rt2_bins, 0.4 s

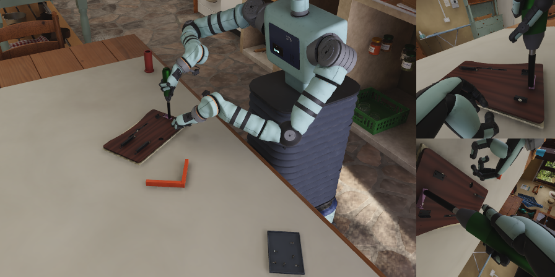R 562 -197 161, 65 -58 -49, 57 80 -17, 0, tips 57 79 66, 17 29 71, 4 21 56. L 528 -60 41, -11 -50 -86, -98 21 1, 4, tips 15 -27 90, 15 -51 92, 6 -36 62. Base. Camera 1109 1196 1003, -39 -70 -59, -87 48 0

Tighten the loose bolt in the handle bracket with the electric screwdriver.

0 128 128 127 128 128 128 255 128 128 128 128 128 128 128 128 128 128 128 128 128 128 128 242 128 128 128 128 128 128 128 128 128 128 128 128
